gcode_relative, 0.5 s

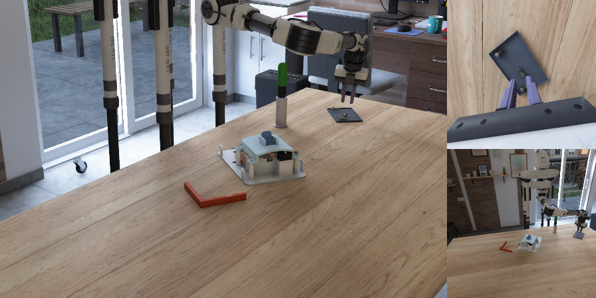R 566 330 72, -12 10 -99, 92 37 -8, 20. Base. Camera 1583 -1710 779, -57 73 -37, 79 61 0

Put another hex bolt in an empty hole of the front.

G91 G1 X6.6 Y-4.8 Z-0.7 A-3.5 B11.8 C-31.4 S20.4
